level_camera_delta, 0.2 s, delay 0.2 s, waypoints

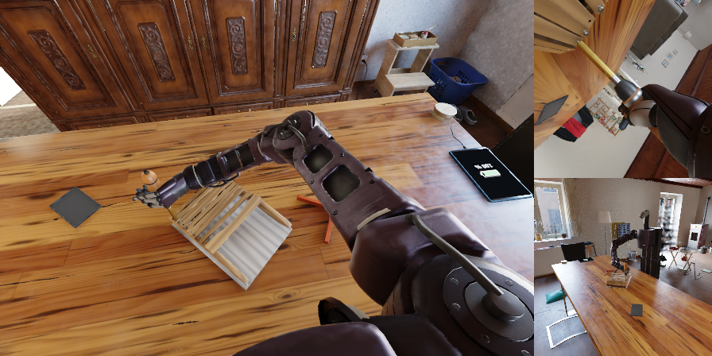R -312 503 339, -96 8 28, -26 16 -95, 0, tips 16 59 94, 18 63 106, 4 35 102, -10 52 101, -20 77 91. Base. Head -24 53. Camera 691, 0 80 60, 100 0 0

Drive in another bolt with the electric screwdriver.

R501503500500500500500t503518485i499490499m500496498r500498500l502502499 B500500500
